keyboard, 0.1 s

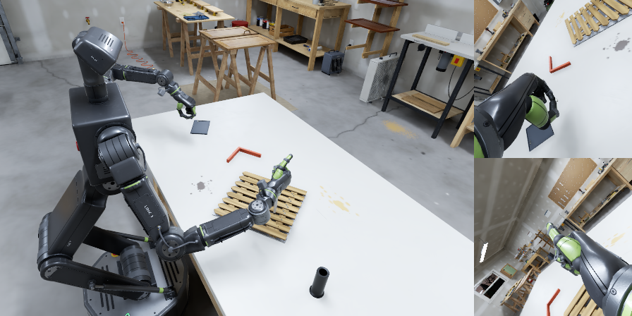R 165 682 920, -19 -11 98, 97 -15 17, 0, tips 66 94 79, 22 35 64, 5 32 58, -12 29 53, -27 35 67. L -216 769 1370, 0 100 1, -98 0 17, 0, tips 18 -40 106, 19 -53 108, 6 -44 69, -10 -41 62, -22 -40 55. Base. Camera 942, 2 59 81, 100 -4 0

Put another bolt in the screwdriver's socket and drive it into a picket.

B 2 -14 1.1
